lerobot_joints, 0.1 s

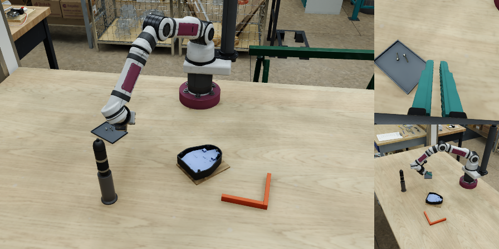R joints 22 62 70 -58 110 -55, 294 -221 71, -72 -12 -68, -13 99 -4, 10. Camera 1242 121 795, -79 -11 -60, -14 99 0
{"j1.pos": 22.2, "j2.pos": 62.5, "j3.pos": 69.6, "j4.pos": -57.9, "j5.pos": 110.1, "j6.pos": -55.3, "grip.pos": 12}

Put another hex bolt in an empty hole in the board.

{"j1.pos": 24.9, "j2.pos": 67.0, "j3.pos": 66.4, "j4.pos": -66.6, "j5.pos": 108.9, "j6.pos": -62.4, "grip.pos": 12}
